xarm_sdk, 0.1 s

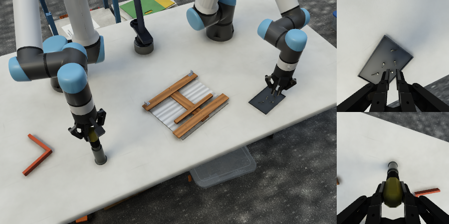R 539 -406 182, 0 0 -100, 28 -96 0, 32. L 578 385 64, 0 0 -100, 58 81 0, 14. Camera 1210 -422 1073, -56 26 -78, 43 90 -1
right.set_servo_cartesian([538.6, -406.2, 181.5, 179.8, 0.0, 16.0])
right.set_gripper_position(318)
left.set_servo_cartesian([578.3, 385.0, 63.8, 179.9, 0.1, 144.5])
left.set_gripper_position(139)

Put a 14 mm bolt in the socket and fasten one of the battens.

right.set_servo_cartesian([538.6, -406.2, 180.6, 180.0, 0.0, 16.0])
right.set_gripper_position(221)
left.set_servo_cartesian([573.0, 376.5, 67.8, 179.9, 0.1, 132.0])
left.set_gripper_position(113)
